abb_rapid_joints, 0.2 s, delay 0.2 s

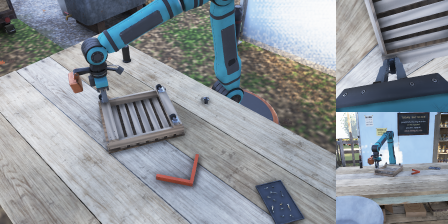R joints 21 7 103 0 70 7, 666 -234 89, -1 0 -100, 48 88 0, 19. Base. Camera 1161 638 889, -52 -52 -68, -70 72 -1
MoveAbsJ [21.1,7.0,103.4,0.0,69.8,7.3], vmax, fine, tool0;
g_MoveTo 18.9;
Set_base [0.0,0.0,0.0];

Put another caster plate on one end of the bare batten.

MoveAbsJ [21.1,7.2,103.7,0.0,69.3,7.3], vmax, fine, tool0;
g_MoveTo 11.1;
